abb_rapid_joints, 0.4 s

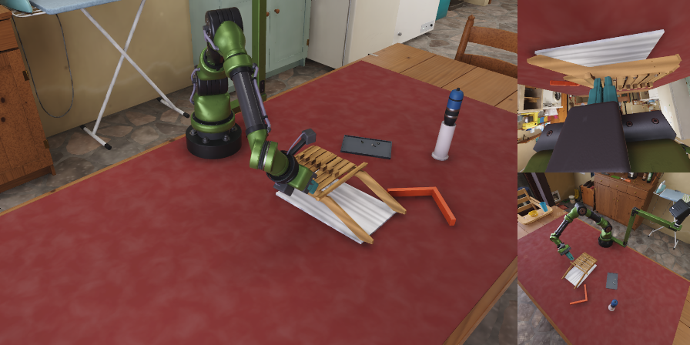R joints 29 40 4 90 12 91 16, 428 -53 102, 0 70 -71, -100 -4 -5, 6. Camera 985 -755 771, -59 56 -58, 69 73 1
MoveAbsJ [29.0,40.1,4.4,90.0,11.8,90.6,16.3], vmax, fine, tool0;
g_MoveTo 6.0;

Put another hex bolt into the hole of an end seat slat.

MoveAbsJ [27.8,40.1,4.3,90.0,11.6,90.8,17.8], vmax, fine, tool0;
g_MoveTo 0.4;
